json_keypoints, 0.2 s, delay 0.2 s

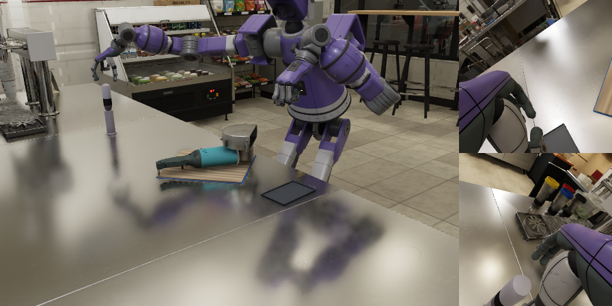R 493 -707 254, 4 -2 -100, 49 -87 4, 70, tips 15 4 124, 24 89 126, 6 89 125, -10 40 66. L 510 230 258, 0 -1 -100, -98 18 0, 7, tips 17 -31 107, 18 -63 108, 6 -43 74, -10 -40 66. Base. Camera 1578 892 572, -72 -60 -34, -63 77 -2
{"right": {"points": [488.0, -703.8, 373.7, 470.9, -667.4, 252.0, 515.0, -745.9, 255.7], "thumb": [15.3, 4.2, 124.4], "index": [23.5, 89.3, 125.7], "middle": [6.2, 89.4, 125.4], "ring": [-10.0, 40.4, 65.9]}, "left": {"points": [510.0, 230.8, 378.3, 496.4, 232.3, 258.4, 522.7, 227.6, 258.3], "thumb": [17.4, -31.2, 106.6], "index": [17.7, -62.5, 108.0], "middle": [6.4, -43.4, 73.8], "ring": [-9.7, -40.0, 66.2]}, "base": [0.0, 0.0, 0.000]}

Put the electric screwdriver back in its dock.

{"right": {"points": [486.5, -703.5, 404.9, 468.9, -666.8, 283.2, 513.3, -745.9, 286.8], "thumb": [15.5, 3.6, 124.5], "index": [23.5, 88.7, 125.6], "middle": [6.1, 89.5, 125.4], "ring": [-10.0, 40.4, 65.4]}, "left": {"points": [510.1, 230.9, 378.3, 496.3, 232.3, 258.4, 522.9, 227.5, 258.3], "thumb": [17.3, -30.4, 106.7], "index": [18.1, -62.0, 108.1], "middle": [6.4, -43.7, 73.5], "ring": [-9.7, -39.9, 66.2]}}
